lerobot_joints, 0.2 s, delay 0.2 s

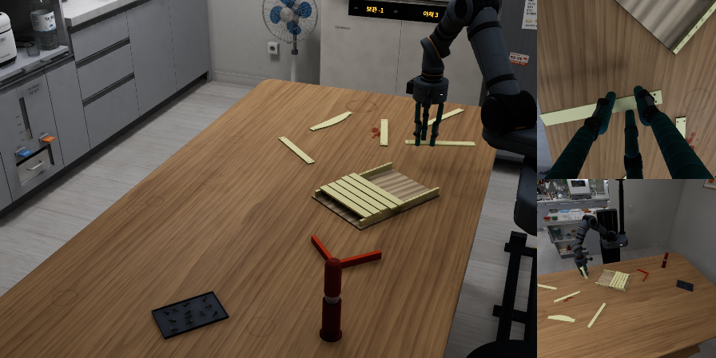R joints 15 36 36 105 -12 46 -20, 445 -329 80, 0 0 -100, 68 73 0, 35. Torso joints 703. Base. Camera 183 1482 945, 35 -80 -49, -92 -39 -2
{"j1.pos": 15.0, "j2.pos": 36.1, "j3.pos": 35.7, "j4.pos": 104.9, "j5.pos": -11.8, "j6.pos": 46.0, "j7.pos": -20.4, "grip.pos": 28, "t1.pos": 703.0, "forward.pos": 0.0, "left.pos": 0.0, "turn_left.pos": 0.0}

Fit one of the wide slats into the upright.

{"j1.pos": 14.0, "j2.pos": 34.2, "j3.pos": 32.8, "j4.pos": 110.9, "j5.pos": -11.2, "j6.pos": 42.5, "j7.pos": -33.8, "grip.pos": 24, "t1.pos": 703.0, "forward.pos": 0.0, "left.pos": 0.0, "turn_left.pos": 0.0}
